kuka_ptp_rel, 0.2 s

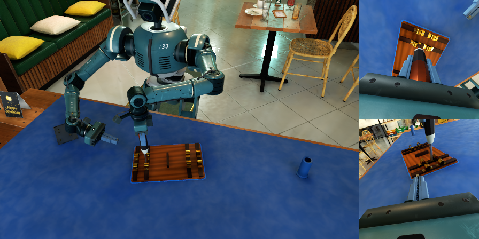R joints 52 39 -65 78 -44 60 -90, 489 -56 823, -9 95 -30, 99 10 3, 2. L joints 96 26 -90 79 -86 93 -10, 531 116 919, 0 0 -100, -89 -45 0, 30. Torso joints 306. Base. Camera 1201 518 1663, -72 -26 -64, -32 95 -3

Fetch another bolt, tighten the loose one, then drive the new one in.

R: GRIP(0.0)
L: PTP_REL {A1 0.32, A2 0.07, A3 0.11, A4 0.10, A5 0.18, A6 0.31, A7 1.58}
L: GRIP(0.0)
